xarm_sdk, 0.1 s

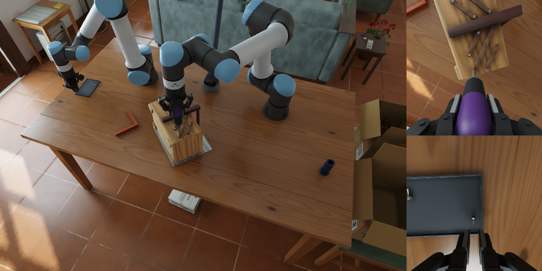R 331 -753 47, 0 1 -100, 100 6 1, 12. L 554 33 366, 0 0 -100, -50 87 0, 35. Camera 1204 375 1169, -57 -20 -80, -34 94 0
right.set_servo_cartesian([331.5, -753.5, 47.2, 179.7, -0.4, 93.4])
right.set_gripper_position(119)
left.set_servo_cartesian([553.9, 33.3, 365.7, -179.7, 0.0, -149.9])
left.set_gripper_position(353)

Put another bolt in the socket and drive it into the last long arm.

right.set_servo_cartesian([331.1, -749.5, 45.2, 179.9, -0.3, 92.4])
left.set_servo_cartesian([553.9, 33.3, 363.2, -180.0, -0.1, -149.9])
left.set_gripper_position(256)
